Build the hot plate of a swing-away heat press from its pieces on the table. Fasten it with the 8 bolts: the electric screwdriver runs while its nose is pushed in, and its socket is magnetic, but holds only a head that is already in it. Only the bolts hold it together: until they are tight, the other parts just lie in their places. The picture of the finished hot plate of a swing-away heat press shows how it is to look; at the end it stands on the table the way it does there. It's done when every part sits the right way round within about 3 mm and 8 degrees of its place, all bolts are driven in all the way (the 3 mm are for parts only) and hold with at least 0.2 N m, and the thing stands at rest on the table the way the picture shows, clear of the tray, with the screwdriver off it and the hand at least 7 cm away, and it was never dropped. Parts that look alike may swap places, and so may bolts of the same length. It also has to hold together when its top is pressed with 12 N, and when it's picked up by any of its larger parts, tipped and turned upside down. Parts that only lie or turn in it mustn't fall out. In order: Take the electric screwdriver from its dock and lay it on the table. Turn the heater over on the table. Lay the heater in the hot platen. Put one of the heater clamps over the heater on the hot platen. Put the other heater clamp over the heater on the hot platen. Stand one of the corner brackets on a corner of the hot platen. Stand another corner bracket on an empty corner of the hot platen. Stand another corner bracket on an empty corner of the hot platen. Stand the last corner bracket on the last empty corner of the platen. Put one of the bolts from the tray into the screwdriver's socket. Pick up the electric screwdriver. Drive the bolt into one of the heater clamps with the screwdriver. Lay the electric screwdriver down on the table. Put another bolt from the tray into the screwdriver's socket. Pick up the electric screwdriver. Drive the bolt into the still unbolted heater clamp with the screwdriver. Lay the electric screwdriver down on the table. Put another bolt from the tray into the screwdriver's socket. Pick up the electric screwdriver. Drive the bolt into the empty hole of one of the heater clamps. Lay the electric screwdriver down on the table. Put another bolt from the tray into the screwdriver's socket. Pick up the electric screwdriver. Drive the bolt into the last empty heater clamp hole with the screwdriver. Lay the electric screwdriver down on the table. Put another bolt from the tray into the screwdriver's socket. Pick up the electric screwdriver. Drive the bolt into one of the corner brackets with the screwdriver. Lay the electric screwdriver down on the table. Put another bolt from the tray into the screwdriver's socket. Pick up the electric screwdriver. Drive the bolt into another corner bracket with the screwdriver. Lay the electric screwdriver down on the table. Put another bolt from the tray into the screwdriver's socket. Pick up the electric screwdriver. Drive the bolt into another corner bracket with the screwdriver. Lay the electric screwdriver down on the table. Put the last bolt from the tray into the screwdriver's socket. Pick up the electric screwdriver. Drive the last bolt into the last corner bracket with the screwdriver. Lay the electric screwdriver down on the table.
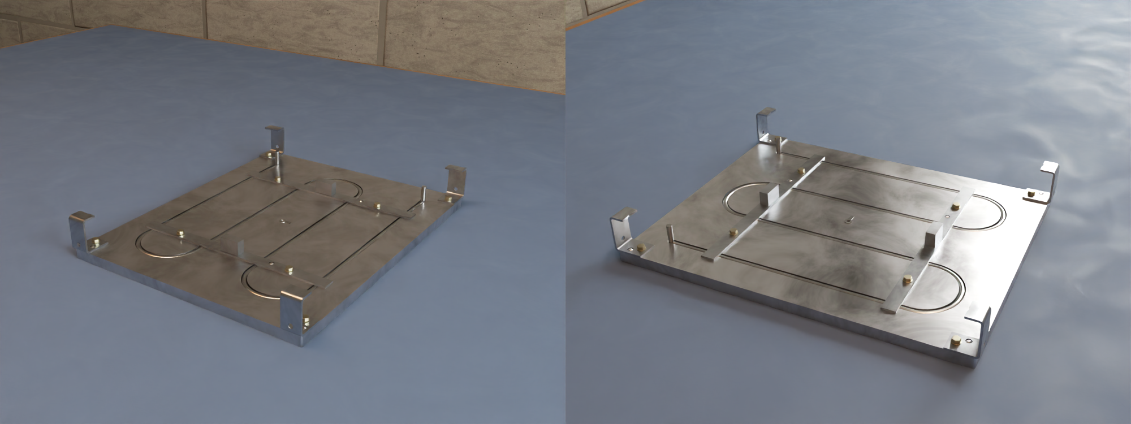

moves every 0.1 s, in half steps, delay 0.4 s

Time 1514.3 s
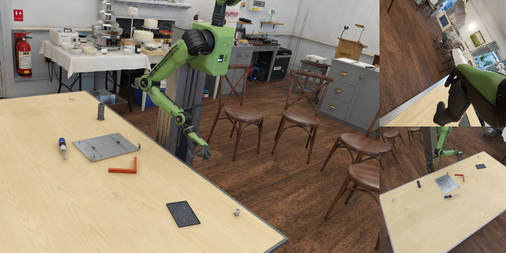C524 R544706613498590457593485465025t516519606i516575607m506544575r490540566e469638685

B568501507
B571501506
B573500505
B575500504
